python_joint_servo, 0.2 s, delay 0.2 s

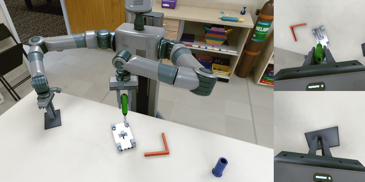R joints 87 65 -100 109 -96 78 -66, 539 -403 19, 0 0 -100, 93 36 0, 17. L joints 100 29 -81 115 -77 98 -67, 505 85 238, 0 0 -100, 43 -90 0, 36. Torso joints 614. Base. Camera 1135 379 889, -73 -27 -63, -35 94 1
right.servo_j([1.512, 1.134, -1.742, 1.911, -1.672, 1.363, -1.146])
right.gripper.move(0.017)
left.servo_j([1.747, 0.503, -1.422, 2.003, -1.336, 1.710, -1.170])
left.gripper.move(0.036)
torso.move(0.614)
base.move(0.000, 0.000, 0.000)

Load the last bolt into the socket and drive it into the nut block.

right.servo_j([1.548, 1.155, -1.719, 1.885, -1.634, 1.408, -1.200])
left.servo_j([1.747, 0.503, -1.421, 2.002, -1.334, 1.711, -1.171])
left.gripper.move(0.026)
